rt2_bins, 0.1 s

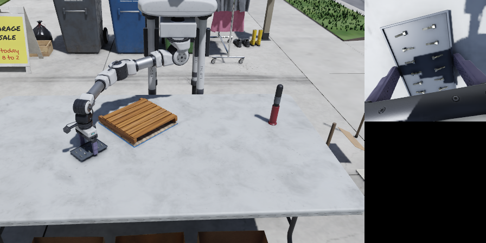R 738 -448 787, 0 0 -100, -72 -70 0, 96. Base. Camera 1972 -102 1727, -84 7 -54, 6 100 2

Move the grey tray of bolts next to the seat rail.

0 128 128 124 128 128 128 56 128 128 128
